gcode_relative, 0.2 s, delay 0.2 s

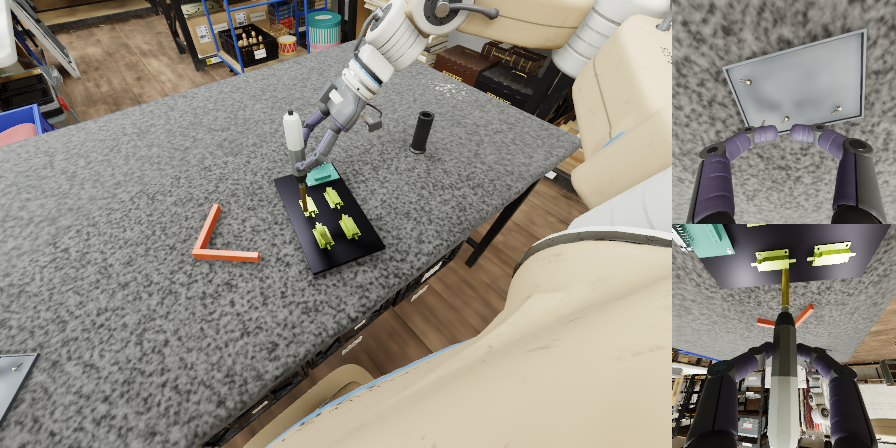R 452 -235 172, 22 63 -74, -93 36 3, 20, tips 0 -18 145, 0 19 146. L 477 361 23, 0 -1 -100, -71 71 0, 12, tips 0 14 130, 0 -14 131. Base. Head -37 52. Camera 93 -46 496, 49 -37 -79, -60 -80 0

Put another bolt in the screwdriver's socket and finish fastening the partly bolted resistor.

T1 G91 G1 X0.2 Y-0.1 Z1.9 A0.0 B0.0 C0.0 S5.1
T2 G91 G1 X0.0 Y0.0 Z0.0 A0.0 B0.0 C0.0 S11.5
